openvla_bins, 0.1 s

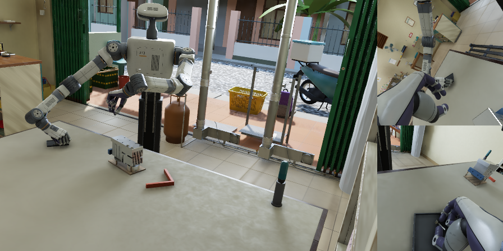R -705 106 1838, 1 82 58, 99 5 -9, 3, tips 18 34 106, 18 60 108, 6 44 74, -10 40 66, -21 39 59. L -374 -72 1638, -42 88 22, 66 46 -59, 16, tips 15 -31 124, 24 -62 126, 6 -62 125, -10 -40 66, -21 -39 60. Base. Camera 778, 9 -94 -34

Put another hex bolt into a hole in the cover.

128 128 128 128 128 128 0 128 130 127 128 126 127 128 128 127 128 128 127 128 128 127 128 128 128 128 128 128 42 128 128 128 128 128 128 128 128 128 128 128 128 128 128 128 128 128 128
